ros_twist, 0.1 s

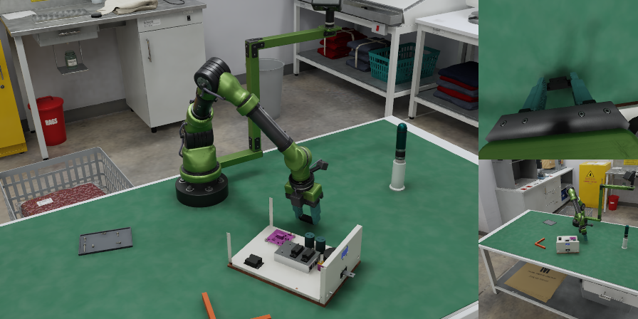R 321 191 30, -10 23 -97, 90 43 0, 47. Camera 1417 -569 905, -79 40 -46, 47 88 -4

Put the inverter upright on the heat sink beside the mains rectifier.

twist: {linear: {x: 0.004, y: -0.005, z: 0.006}, angular: {x: 0.58, y: 0.29, z: 0.00}}
gripper: {position: 0.045}
